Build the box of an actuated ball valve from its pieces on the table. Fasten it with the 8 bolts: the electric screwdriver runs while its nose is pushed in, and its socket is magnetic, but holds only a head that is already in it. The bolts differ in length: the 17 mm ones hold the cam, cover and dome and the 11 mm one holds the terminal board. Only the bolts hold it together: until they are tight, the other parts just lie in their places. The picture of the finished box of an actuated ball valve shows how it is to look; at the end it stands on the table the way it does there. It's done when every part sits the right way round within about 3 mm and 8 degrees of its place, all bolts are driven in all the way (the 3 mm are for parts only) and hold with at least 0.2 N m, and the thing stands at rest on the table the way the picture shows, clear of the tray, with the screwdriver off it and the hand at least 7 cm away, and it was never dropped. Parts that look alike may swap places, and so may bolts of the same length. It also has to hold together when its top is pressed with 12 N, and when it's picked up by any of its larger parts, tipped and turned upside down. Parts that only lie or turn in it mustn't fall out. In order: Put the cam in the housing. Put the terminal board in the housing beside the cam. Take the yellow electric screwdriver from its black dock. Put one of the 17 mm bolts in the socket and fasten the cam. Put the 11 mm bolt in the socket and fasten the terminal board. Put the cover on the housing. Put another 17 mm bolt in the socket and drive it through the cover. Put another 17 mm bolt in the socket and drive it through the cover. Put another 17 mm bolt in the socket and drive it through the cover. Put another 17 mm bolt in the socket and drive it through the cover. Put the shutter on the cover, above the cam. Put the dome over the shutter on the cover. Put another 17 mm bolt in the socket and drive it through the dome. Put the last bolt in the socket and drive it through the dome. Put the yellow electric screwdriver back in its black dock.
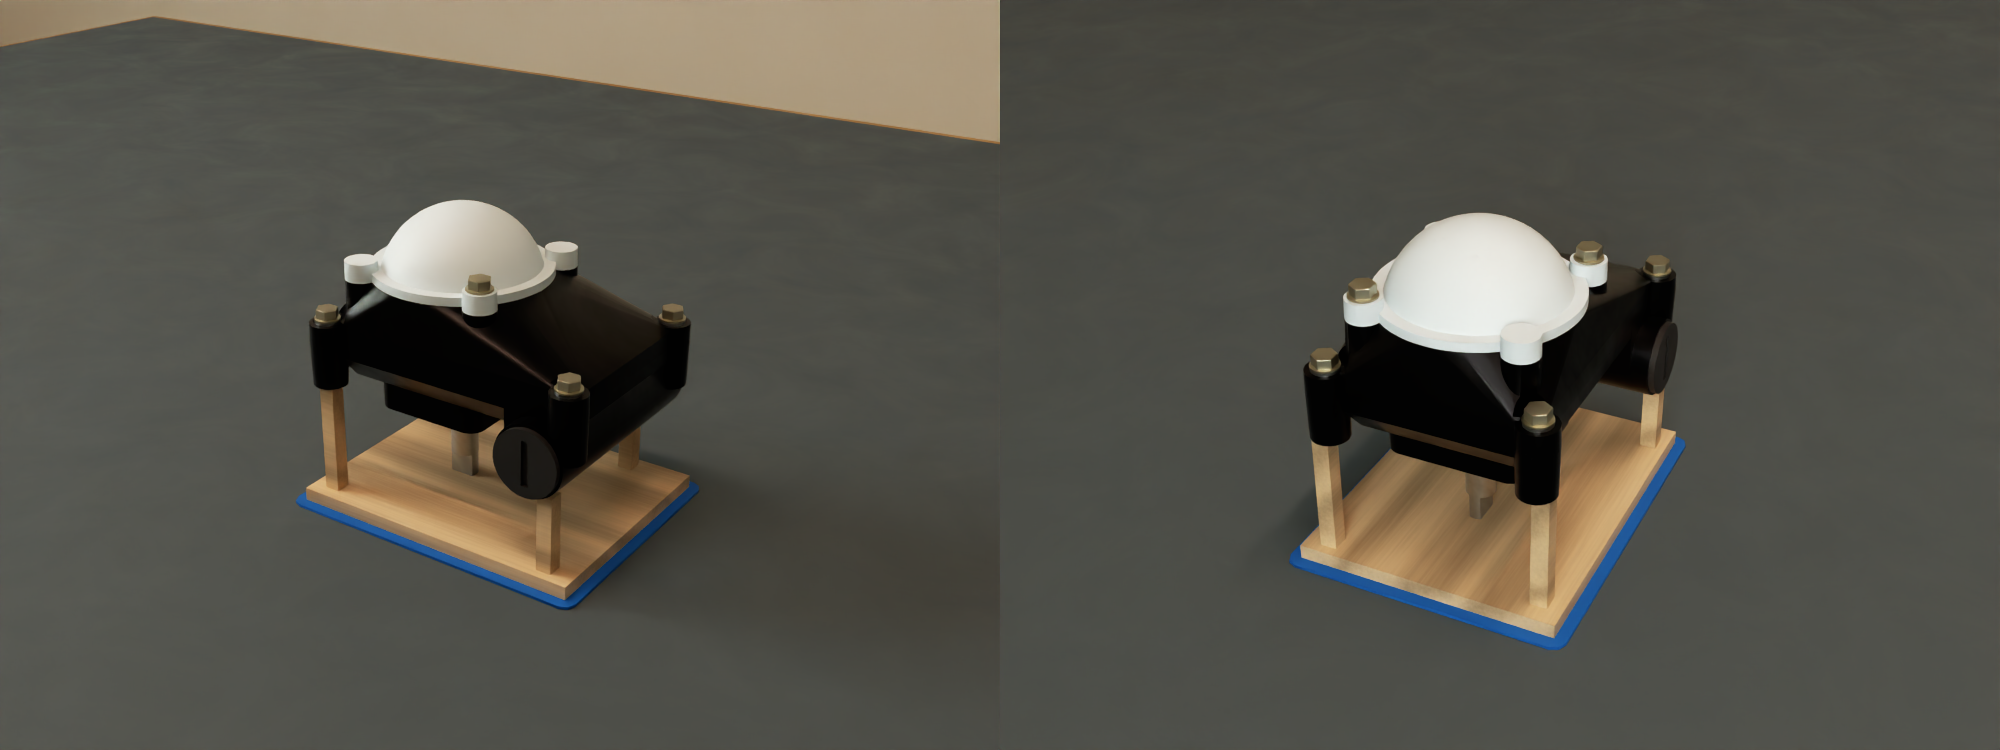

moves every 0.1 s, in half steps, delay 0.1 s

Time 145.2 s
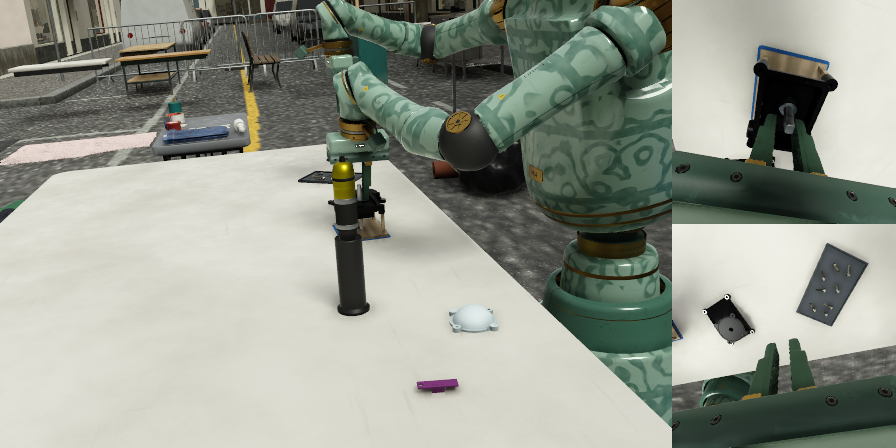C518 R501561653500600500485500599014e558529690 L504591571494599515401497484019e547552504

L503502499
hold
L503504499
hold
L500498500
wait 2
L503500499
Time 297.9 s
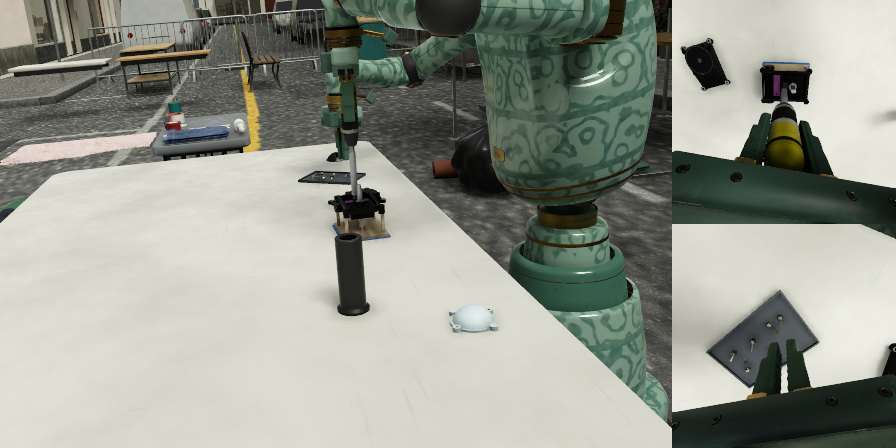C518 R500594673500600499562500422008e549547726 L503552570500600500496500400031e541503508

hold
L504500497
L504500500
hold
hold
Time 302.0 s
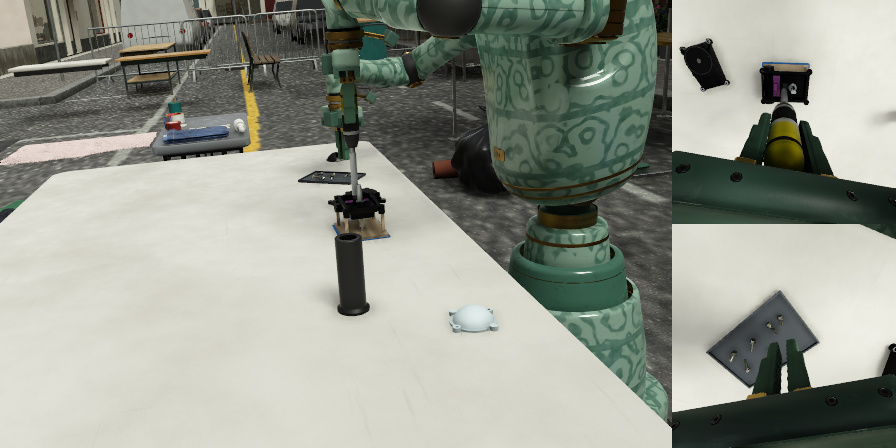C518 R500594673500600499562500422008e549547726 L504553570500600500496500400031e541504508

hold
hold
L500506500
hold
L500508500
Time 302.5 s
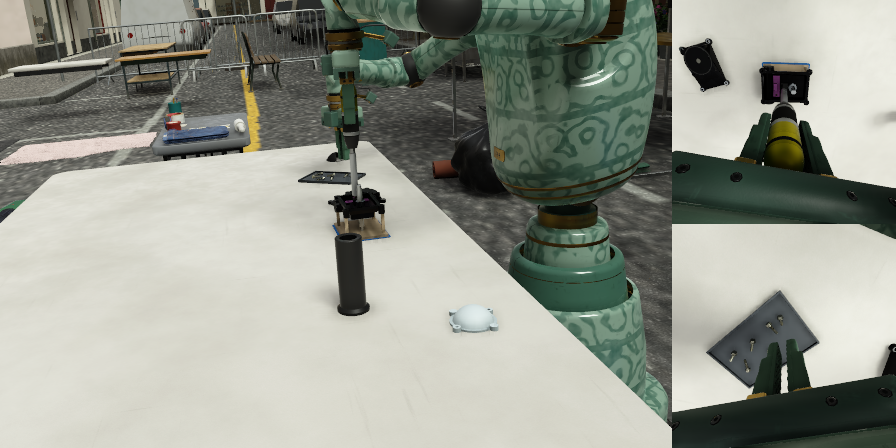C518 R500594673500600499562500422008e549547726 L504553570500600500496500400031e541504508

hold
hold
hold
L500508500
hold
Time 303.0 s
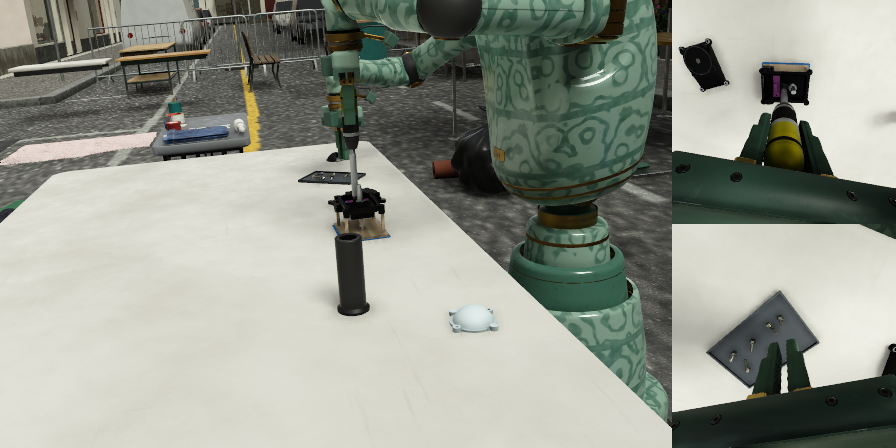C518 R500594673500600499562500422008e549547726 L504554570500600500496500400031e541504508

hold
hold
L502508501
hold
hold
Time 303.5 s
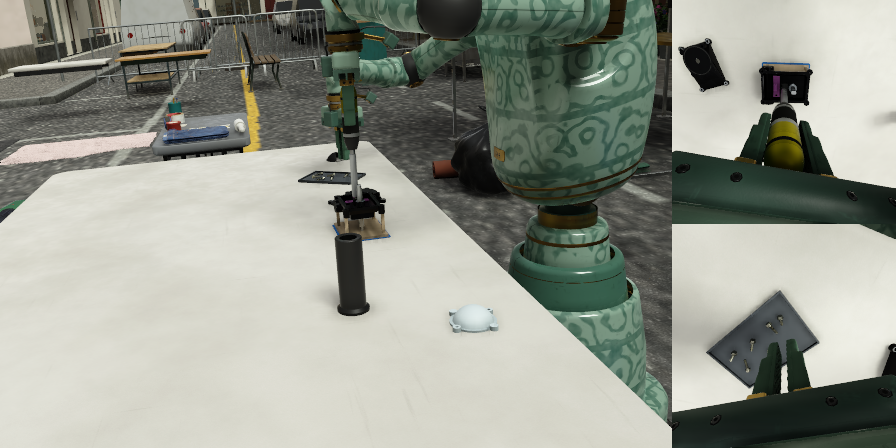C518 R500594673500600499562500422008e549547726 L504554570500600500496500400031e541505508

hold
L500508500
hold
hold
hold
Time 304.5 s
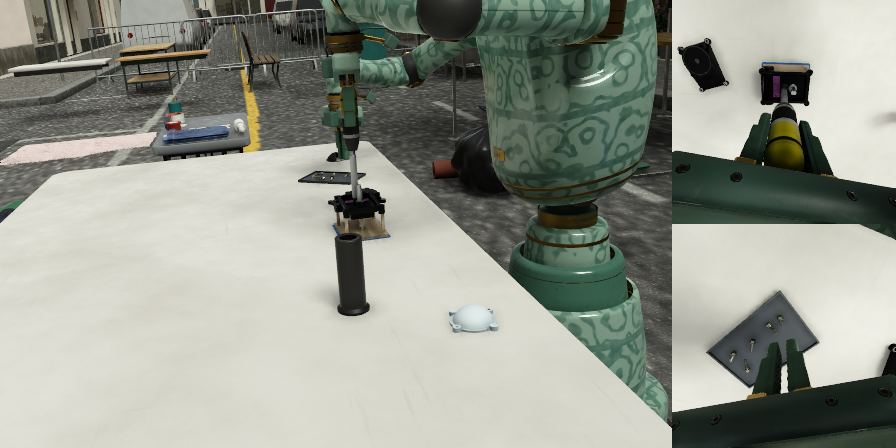C518 R500594673500600499562500422008e549547726 L504554570500600500496500400031e541505508

L500508500
hold
hold
L500508500
hold
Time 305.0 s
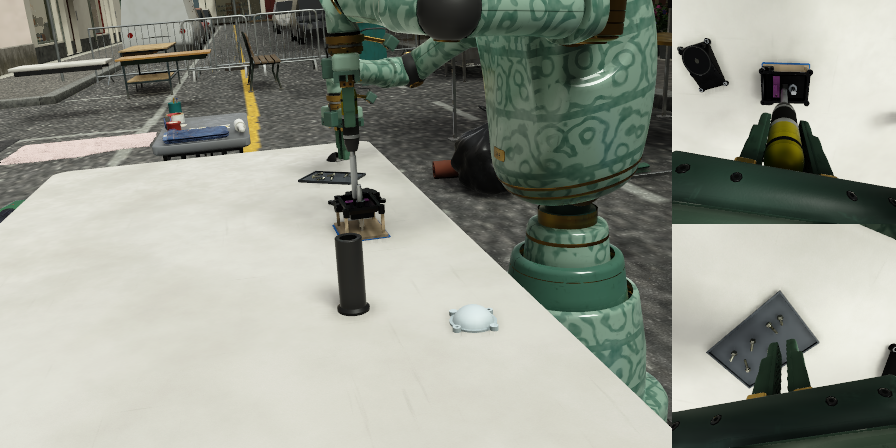C518 R500594673500600499562500422008e549547726 L504555570500600500496500400031e541505508

hold
L500508500
hold
L500508500
hold
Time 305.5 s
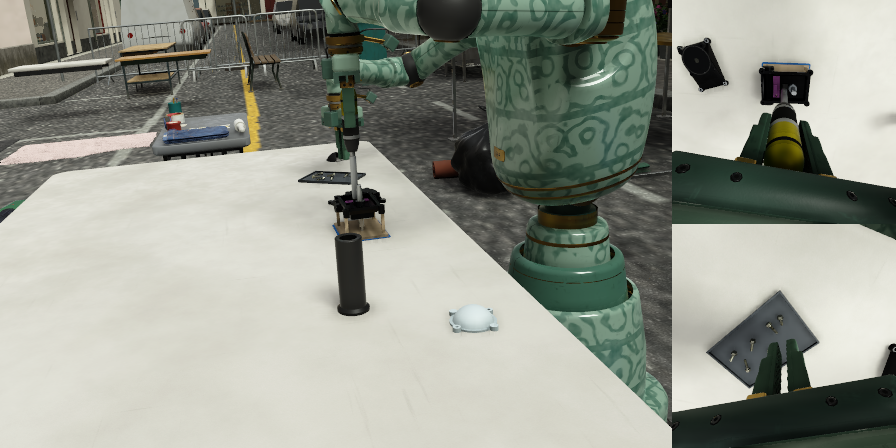C518 R500594673500600499562500422008e549547726 L504555570500600500497500400031e541505508

hold
hold
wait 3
Le513402509
hold
R502500501
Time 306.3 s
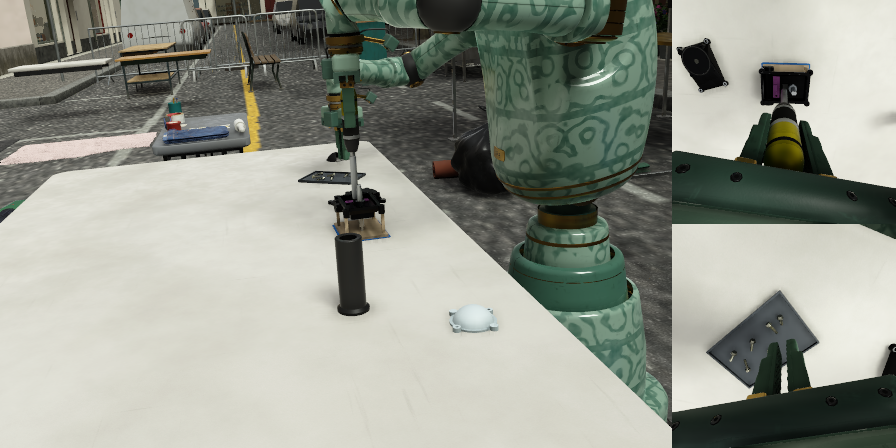C518 R500594673500600499562500422008e549547726 L504555570500600500496500400031e542496509

L500510500
hold
hold
hold
hold
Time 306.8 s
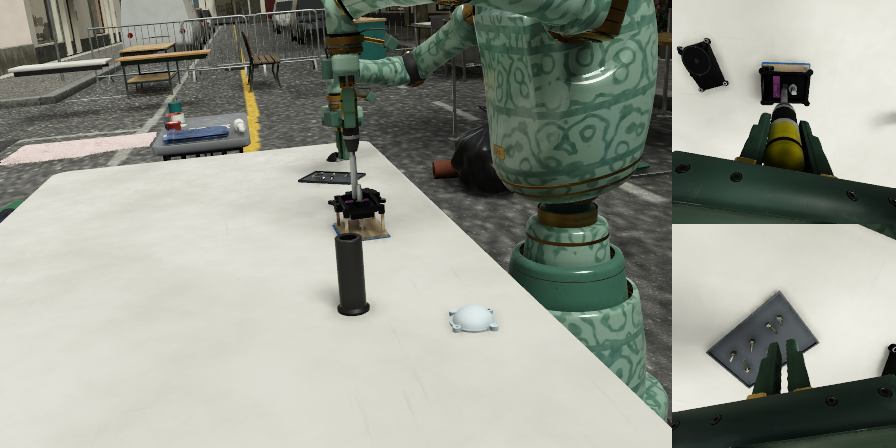C518 R500594673500600499562500422008e550547726 L504555570500600500496500400031e543492509

hold
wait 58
R500502500
R501508503 L501504498
R504518505 L501498498
R508532506502500501500 L501494498
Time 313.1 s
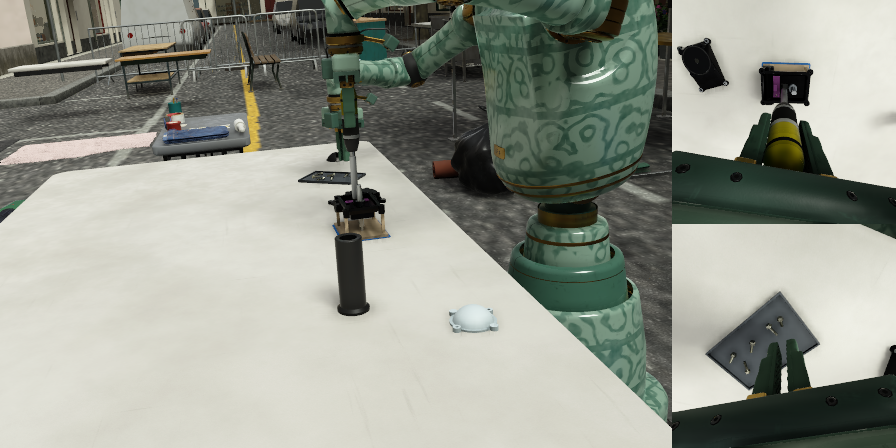C518 R500595674500600499562500422008e550547726 L504555570500600500496500400031e543492509

R510542507 L501494498
R509538505 L500492500
R504526500 L500484500
R503514499 L502476501
R503508499 L504470502
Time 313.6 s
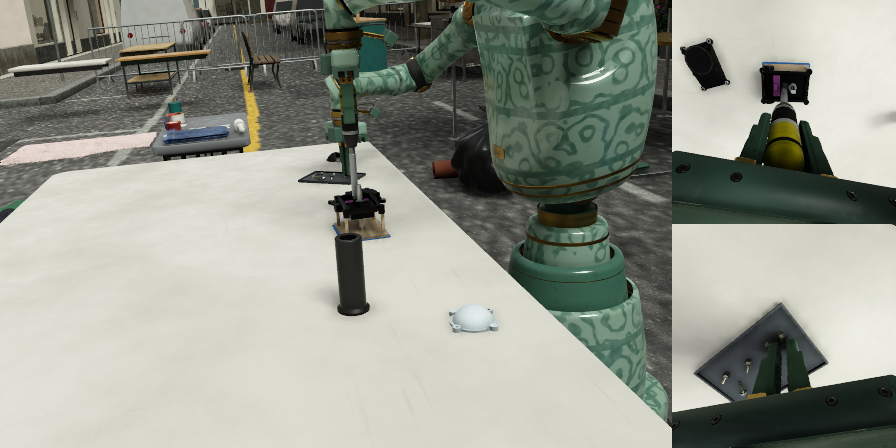C518 R501604675500600500562500422008e553551725 L503552569500600500496500400031e543491509

R500506500 L504458500
R500506500 L502442501500496500500
R500504500 L501436516500482500500
R500506500500500500492 L500440536500468500500
L500448552498462499500
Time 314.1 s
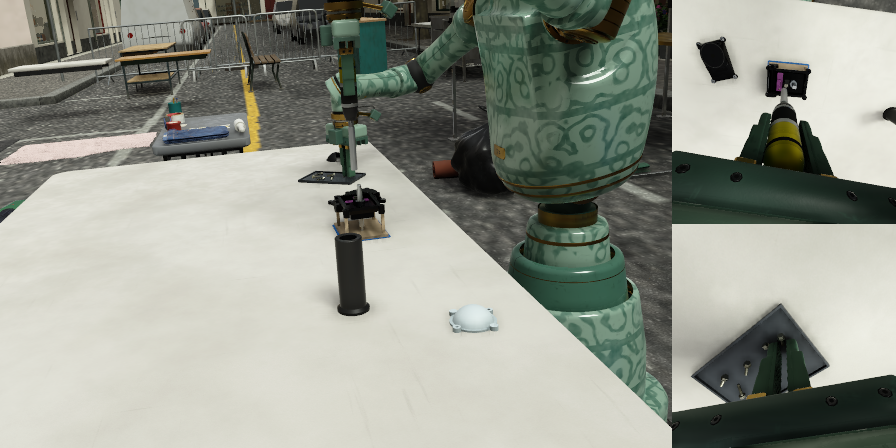C518 R501605675499600500562501422008e554551725 L504539572500600500506500400031e545483511

L503458560498460499500
L502466562500462500500
L504472558502466501500
L504476549502474501500
L505480539500482500500
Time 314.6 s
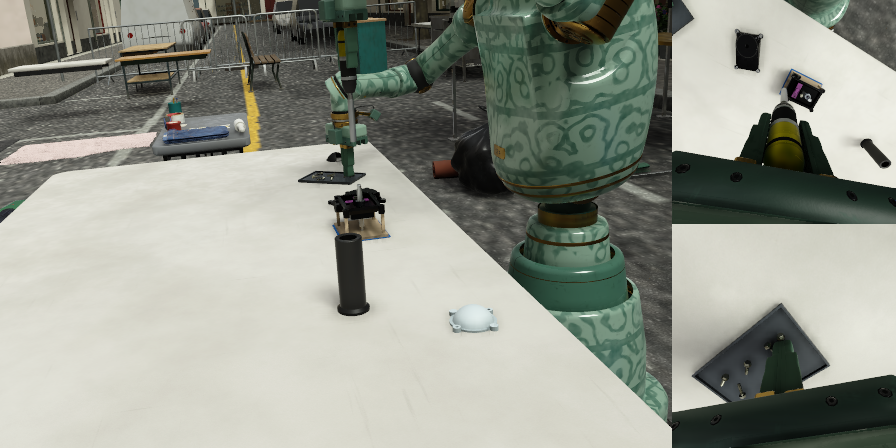C518 R501605675500600500562501422000e554551725 L505529588500600500540500408031e544471526

L504484527500488500500
L503488517500494500500
L502492510
L501494507500498500500
hold
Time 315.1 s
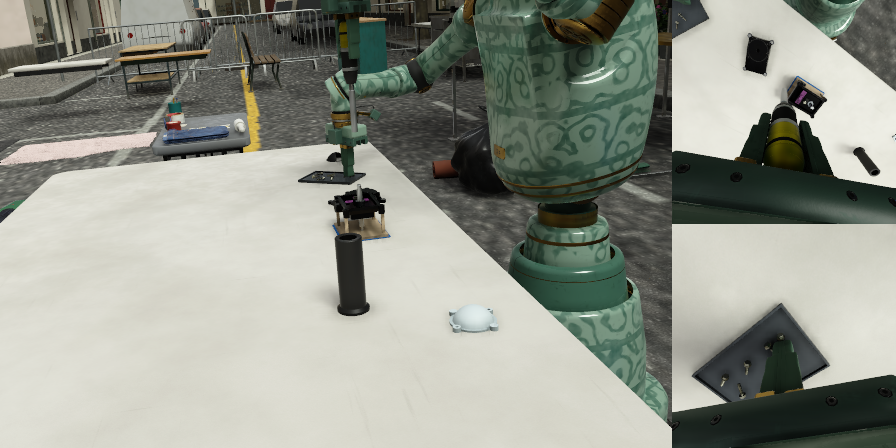C518 R501605675500600500562501422000e554551725 L506526593500600500547500412031e544467532

hold
hold
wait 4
R500506500500500500514
R500506500500500500509
R503508499
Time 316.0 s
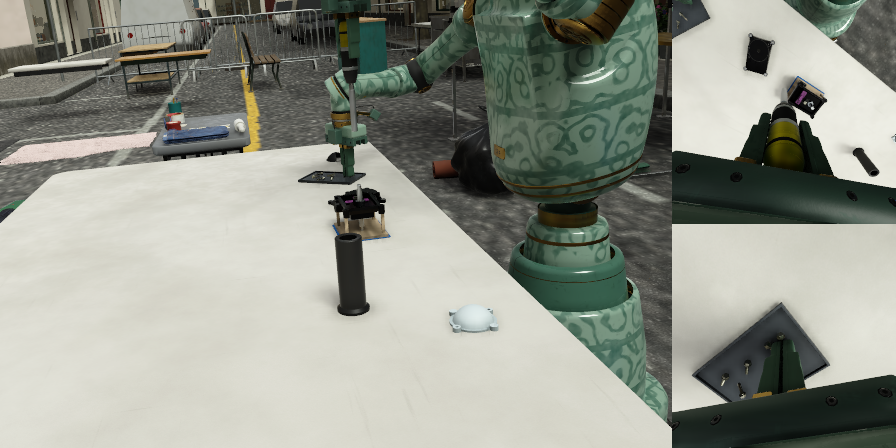C518 R501605675500600500562501422013e553551725 L506526594500600500547500412031e544467533

R503506499
R503502499
R501494498
R501482498
R501462498
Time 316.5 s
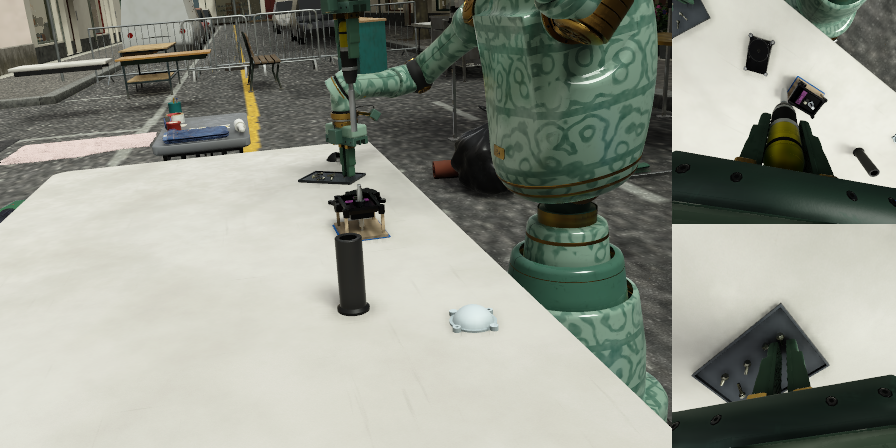C518 R501604674500600500562501422008e553551725 L505526594500600500547500412031e544467533

R499450497
R494448495
R490460493
R491484495
R496504498
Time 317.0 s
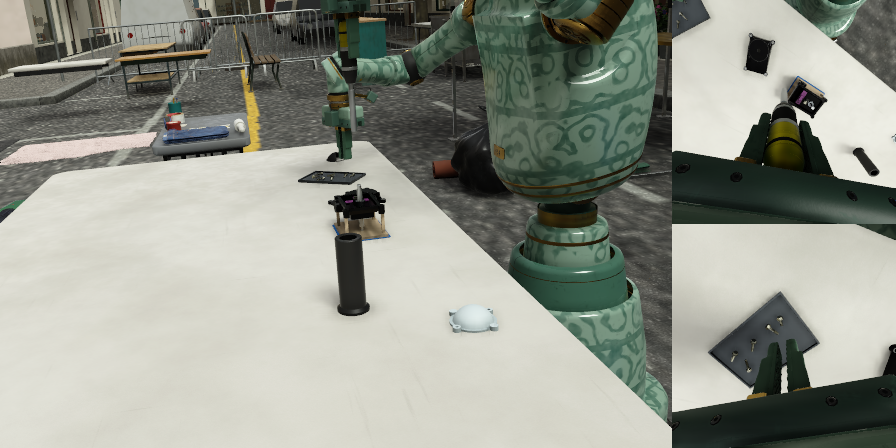C518 R500593673499600500562501422008e550546726 L506526594500600500547500412031e544467533

R500508500
hold
hold
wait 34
R504504502e505510498
R504514505
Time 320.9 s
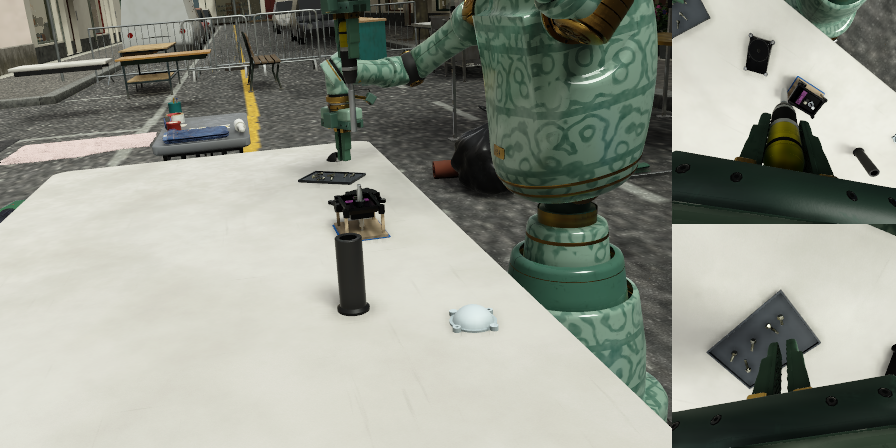C518 R499594673500600500562501422008e549546725 L506526594500600500547500412031e544467533

R508528506
R512538508
R511534505
R506524501
R503516499
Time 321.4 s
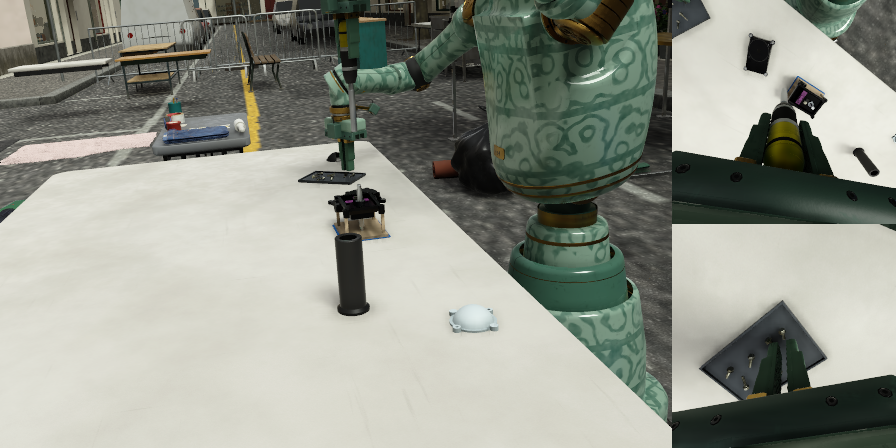C518 R501602675500600500562500422008e553550726 L506526594500600500547500412031e544467533

R503510499
R500506500
R500506500
R500504500
R501506498
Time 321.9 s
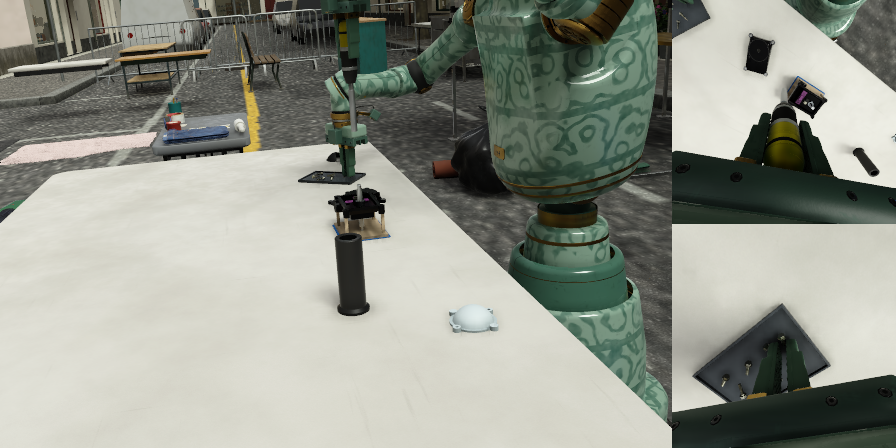C518 R501605675500600500562501422008e554552725 L506526594500600500547500412031e544467533

hold
R501504498498500499492
hold
hold
hold
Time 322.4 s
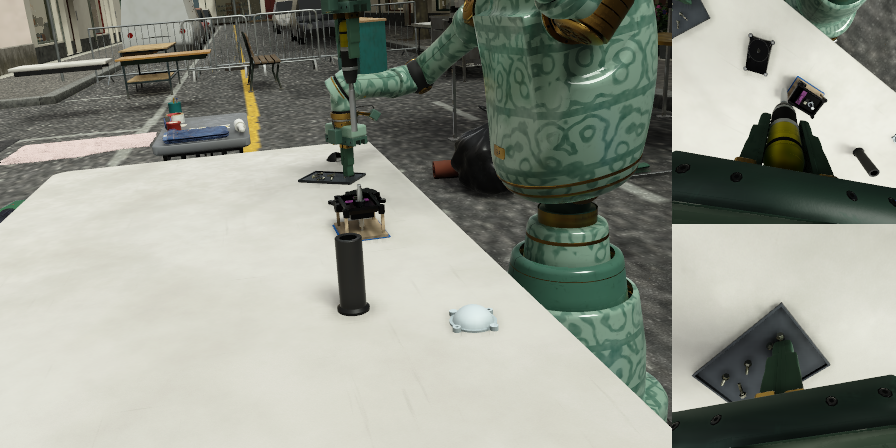C518 R501605675499600500562500422000e554552725 L506526594500600500547500412031e544467533

L500498500
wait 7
R502506501500500500514
R502506501500500500510
hold
hold
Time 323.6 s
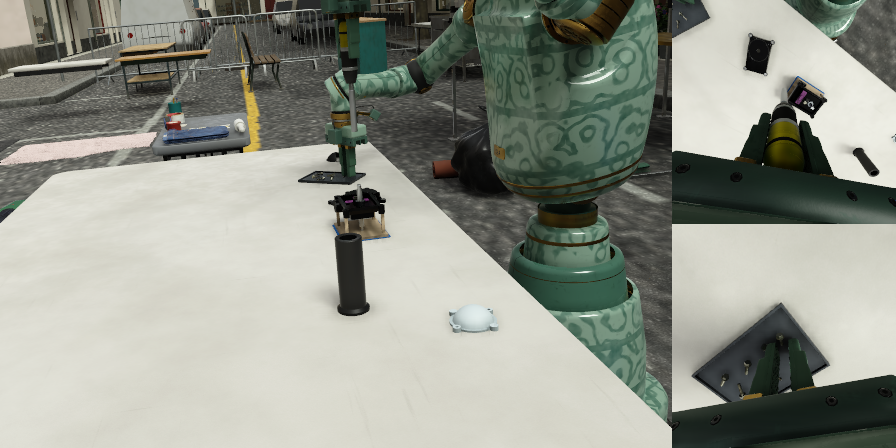C518 R501605675500600500562500422014e554552725 L506526593500600500547500412031e544467533

R503500499
R503492499
R498476499
R497456496
R496446494
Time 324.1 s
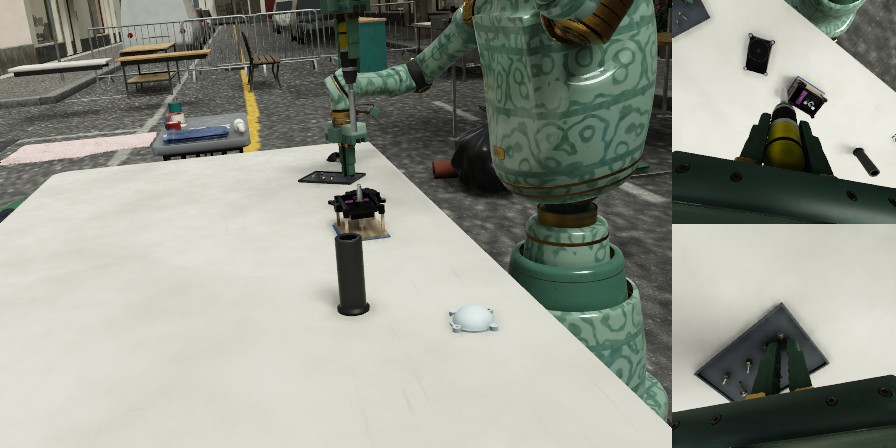C518 R501603675500600500562500422010e553550725 L505526594500600500547500412031e544467533

R492448494
R490466493
R494492495
R499506497
R500506500
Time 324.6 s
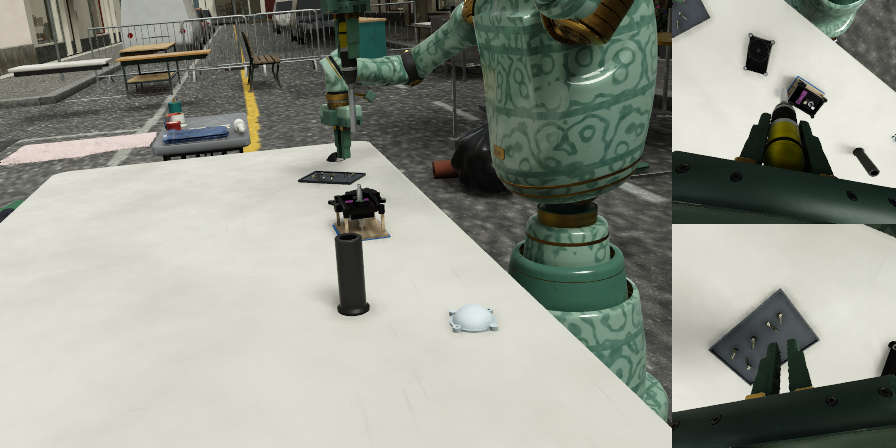C518 R499593673500600500562500422010e549546725 L505526594500600500547500412031e544467533

hold
R502500501
hold
hold
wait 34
R504506502
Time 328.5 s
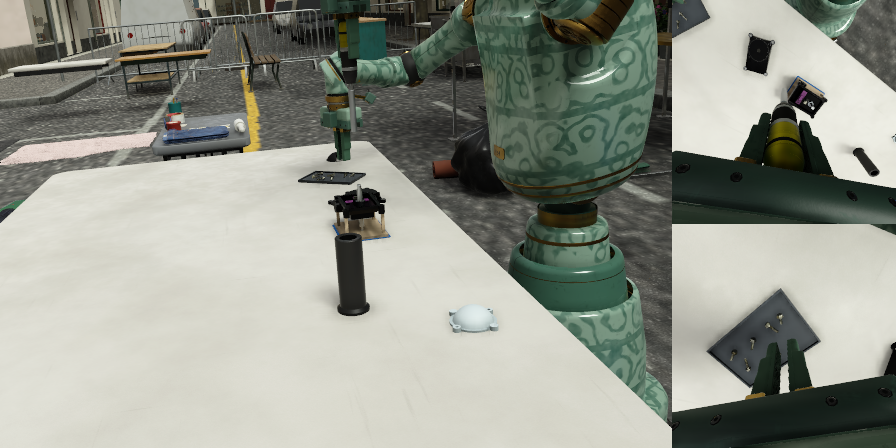C518 R499594673500600500562500422010e549546725 L505526594500600500547500412031e544467533

R506516505
R509530509e520518501
R512540511
R512536508
R505526503
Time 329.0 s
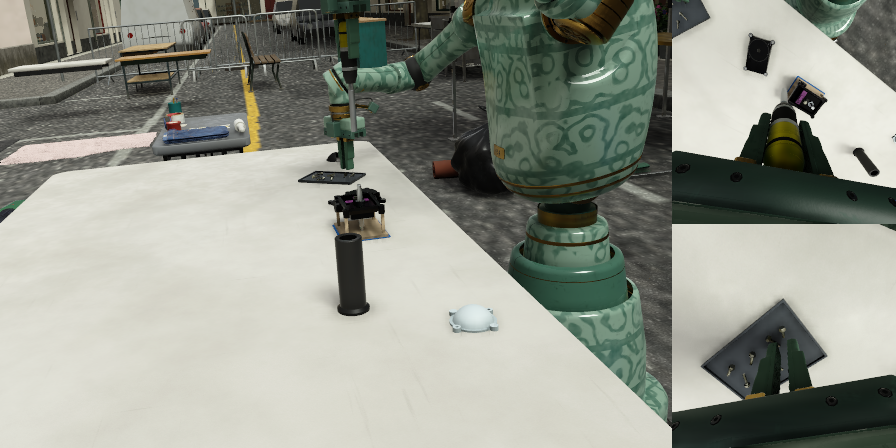C518 R501601675500600500562500422010e553550726 L506526594500600500547500412031e544467533

R503516499
R501508498
R501506498
R500504500
R501502498
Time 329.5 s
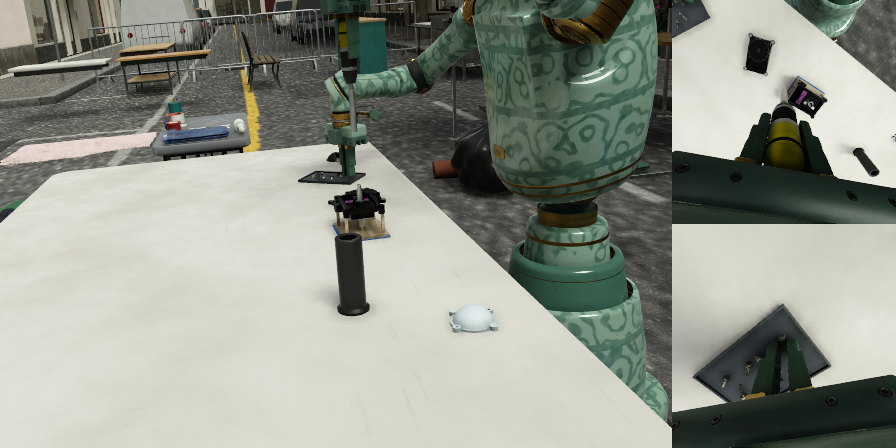C518 R501605675500600500562500422010e554552725 L505526594500600500547500412031e544467533

R501502498
hold
hold
R503498499500500500490
hold
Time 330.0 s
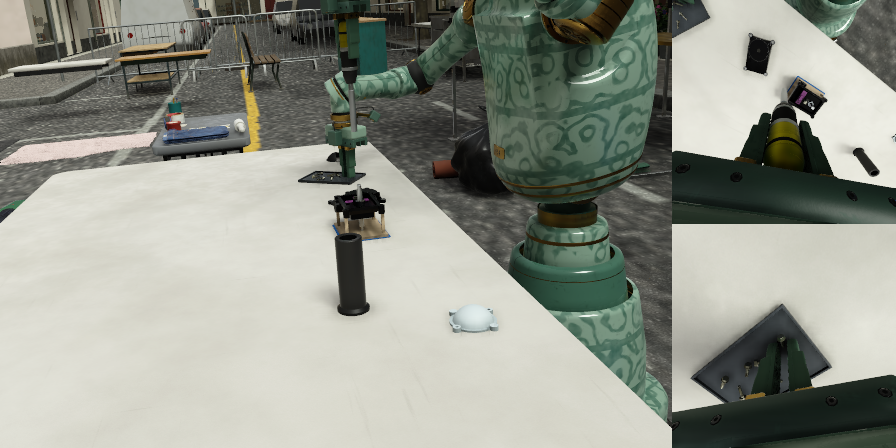C518 R501606675500600500562500422010e554552725 L505526594500600500547500412031e544467533

hold
hold
hold
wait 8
R500496500
R500490500
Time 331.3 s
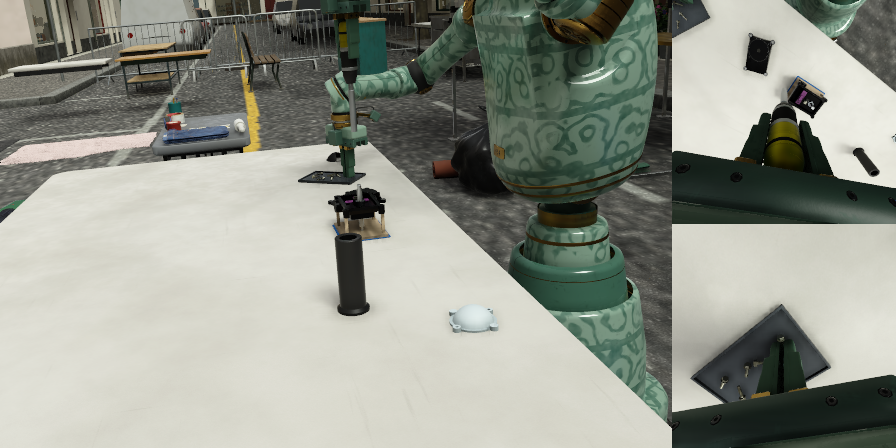C518 R501606675500600500562500422003e554552725 L505526594500600500547500412031e544467533

R500482500
R500474500498504499500
R500464491491514495500
R502460479482524491500
R501458462474536485500
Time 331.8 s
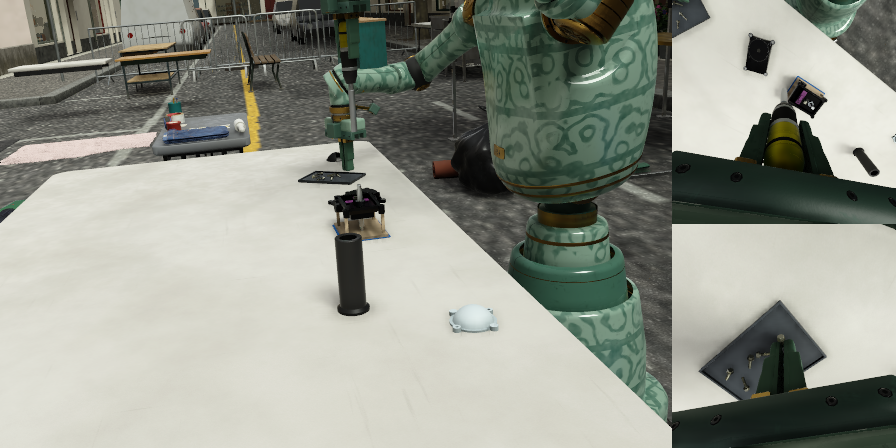C518 R501600674501600497558497419003e553549726 L505526594500600500547500412031e544467533

R501458449469546477500
R498460438468548475500
R497464431469548473500e481508481
R499464428471546469500
R498466429471544465500
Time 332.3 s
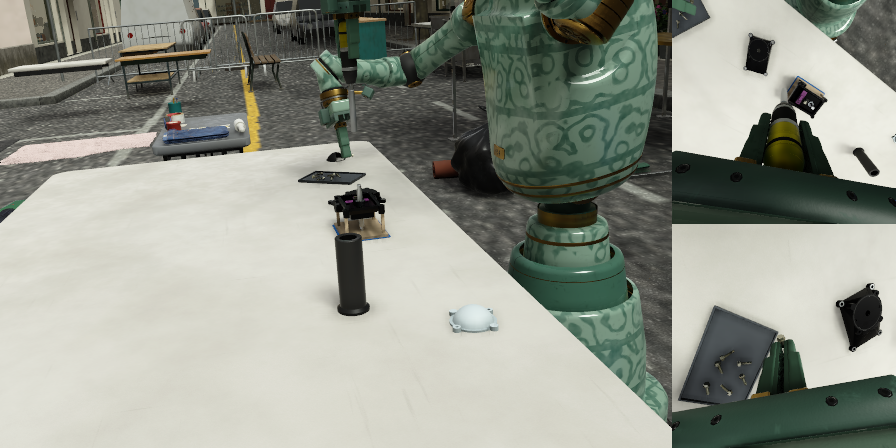C518 R501589660514594468517465408003e548547724 L505526594500600500547500412031e544467533

R498466429473542461500
R500466430475540460500
R499466428476538459500
R500468426476536454500
R499470428477534452500e486522466
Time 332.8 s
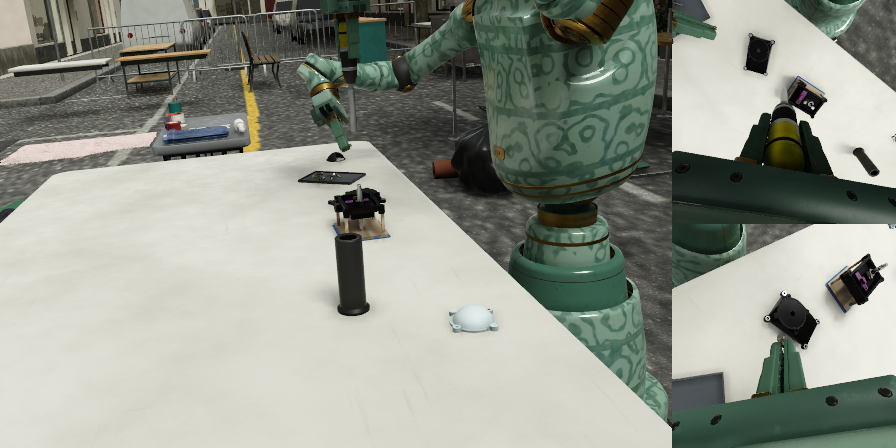C518 R500580640527574439465448422003e542549718 L505526594500600500547500412031e544467533

R498472429480530451500
R500472430481528450500
R501472428482526448500
R503476425482522448500
R505480424482518448500
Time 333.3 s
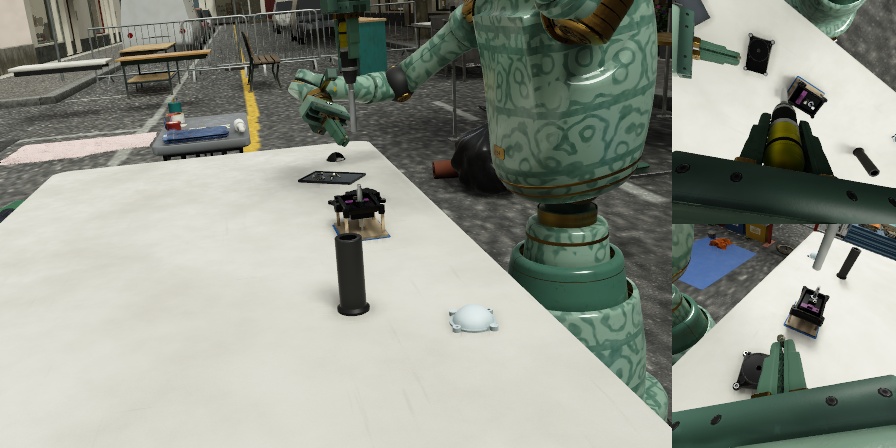C518 R500572620536545418423464447003e538554708 L505526594500600500547500412031e544467533

R510484429484514449500
R513486435485510454500
R515492445489508465500
R516496456494504477500
R514500469497502489500
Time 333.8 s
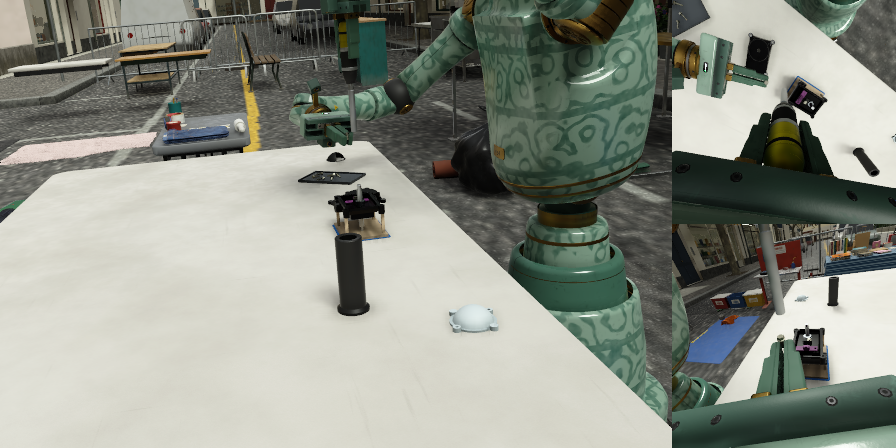C518 R502569601539516409409496460003e537561697 L505526593500600500547500412031e544467533

R511502479
R508500488
R505500494
hold
hold
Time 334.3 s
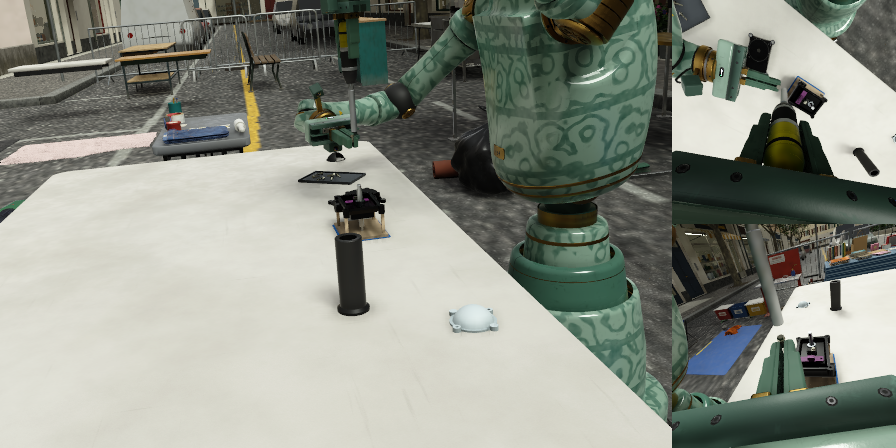C518 R504569596539513409408500461003e538563694 L505526594500600500547500412031e544467533

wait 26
L501498503
L498498508
L497500510501500503500
L498502508
L499502506
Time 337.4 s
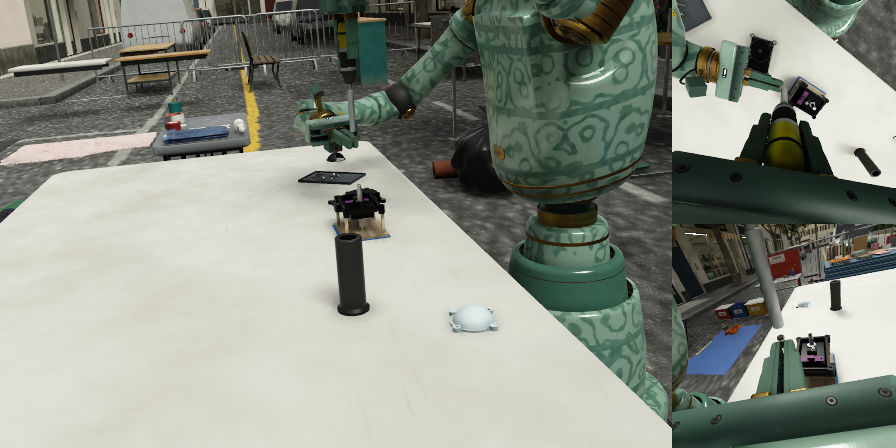C518 R504569596539513409408500461003e538563694 L505526595500600500547500412031e544467534

L500500504
L501500503
L502502501
L502502501
L502502501
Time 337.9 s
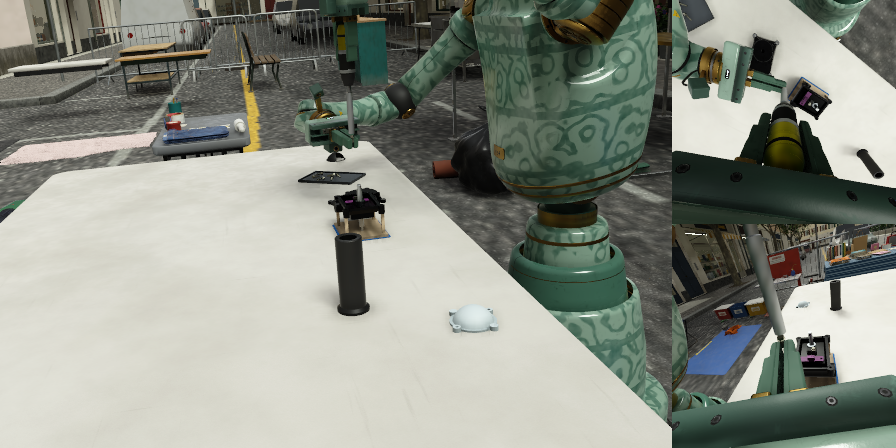C518 R504569596539513409408500461003e538563694 L505527596499600500547500412031e543468535

L502502501
hold
L501500498
hold
hold
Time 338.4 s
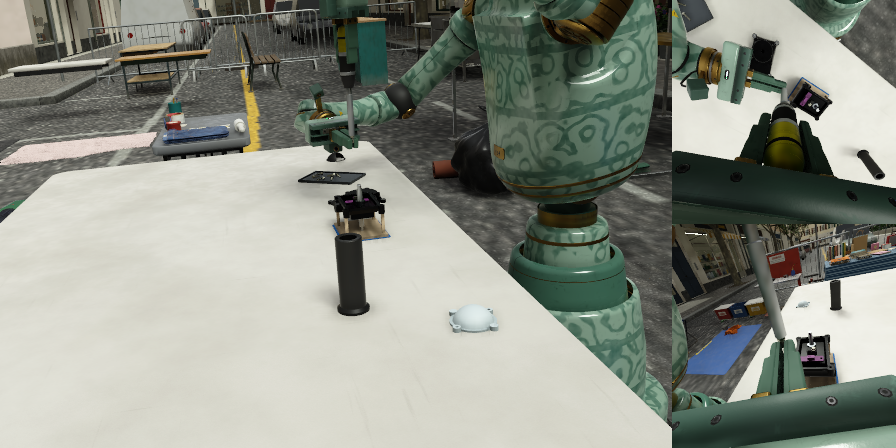C518 R504569596539513409408500461003e538563694 L505528596499600500547500412031e543468535

R502496501
L501500503
hold
L501502503
L501500503
R501496498500500500500 L501500503
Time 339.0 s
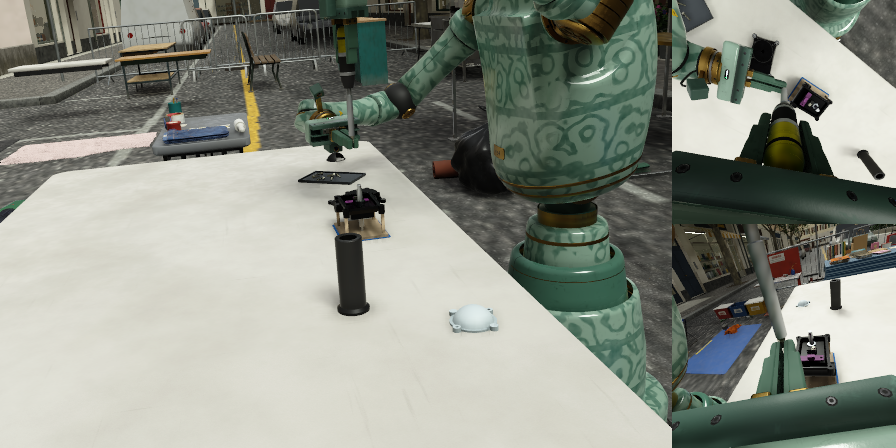C518 R504569596539514409408500461003e538563694 L504528596500600500547500412031e543468535

R500496500502500501500
R500496500505500503500 L502500501500504500500
R499496502507500504500 L503500499500510500500
R499496502505500503500 L503500499503524499500
R500498500505500503500 L504500497501542498500
